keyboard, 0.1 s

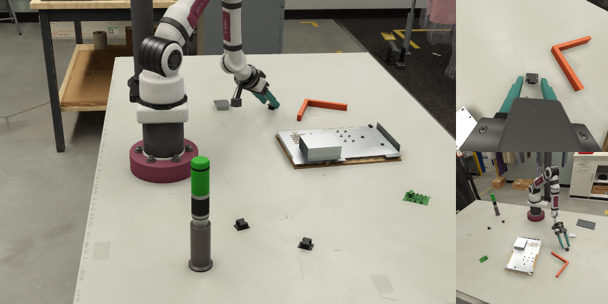R 140 709 1678, 48 70 53, 74 0 -67, 38. Camera 1496, 1 47 89, 100 -2 0

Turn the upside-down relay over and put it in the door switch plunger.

> d2 f3 w3
